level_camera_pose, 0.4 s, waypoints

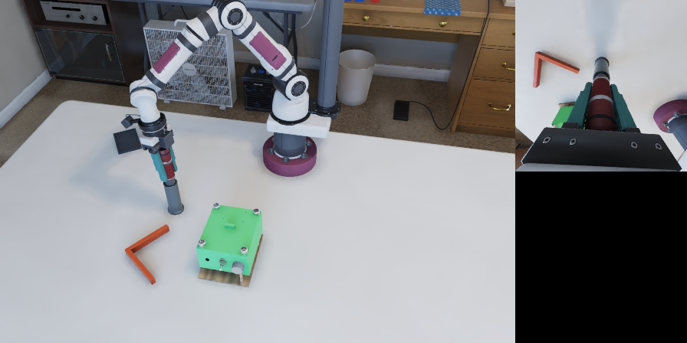R -271 879 959, 10 99 -6, 48 1 87, 34. Camera 1787, -2 68 73, 100 3 0
R432720490510599494548501587034

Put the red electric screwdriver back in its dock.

R432720490510599495548500587052
